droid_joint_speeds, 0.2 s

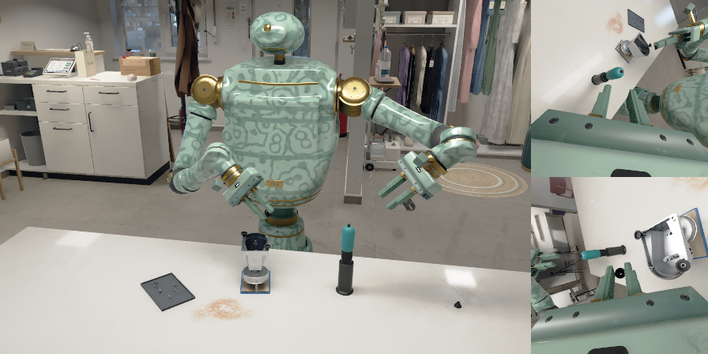R joints 26 16 -36 122 71 -89 -97, 421 23 201, 30 73 -61, 7 -65 -75, 18. L joints 46 64 -26 90 151 -115 8, 458 342 281, 0 -70 -71, -75 -47 46, 30. Torso joints 342. Base. Camera 1554 244 735, -92 -18 -35, -19 98 0

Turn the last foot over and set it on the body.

[0.10, 0.12, -0.25, 0.05, -0.21, 0.04, -1.03, 0.84, 0.36, 0.02, -0.08, -0.45, -0.17, -0.86, -0.51, 0.73, 0.002, 0.000, 0.000, 0.00]
